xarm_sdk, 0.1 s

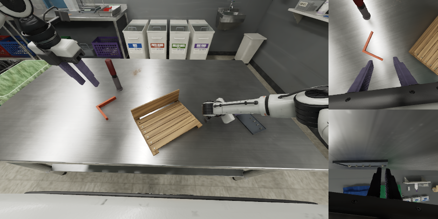R 552 -420 36, 30 -86 -41, 95 26 15, 11. L 514 329 255, 20 -4 -98, -17 -98 1, 56. Base. Head 2 51. Camera 146 2 537, 63 2 -78, 3 -100 0
right.set_servo_cartesian([551.7, -419.9, 36.1, 160.3, 64.0, 87.4])
right.set_gripper_position(73)
left.set_servo_cartesian([513.9, 329.2, 255.1, 179.6, -11.9, -10.0])
left.set_gripper_position(373)
base.move(0.0, 0.0, 0.0)
head.move(1.7, 50.9)

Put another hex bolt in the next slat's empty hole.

right.set_servo_cartesian([553.4, -426.3, 36.1, 160.3, 64.0, 87.4])
head.move(1.6, 50.9)
